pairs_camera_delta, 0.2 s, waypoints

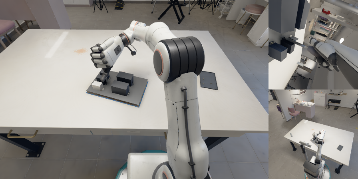R -230 -138 660, -95 15 26, -5 79 -61, 0, tips 93 135 113, 30 45 97, 8 46 81, -16 46 74, -41 59 63. Base. Head 0 50. Camera 592, 0 -64 -77

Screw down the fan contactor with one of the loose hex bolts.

position x=-3 y=+1 z=+1 rotation rx=+0.0 ry=+0.3 rz=-0.3 thumb thumb_x=-2 thumb_y=+0 thumb_z=+1 index index_x=+0 index_y=+0 index_z=-4 middle middle_x=+0 middle_y=+3 middle_z=+0 ring ring_x=+0 ring_y=+2 ring_z=-2 little little_x=+0 little_y=+0 little_z=+0
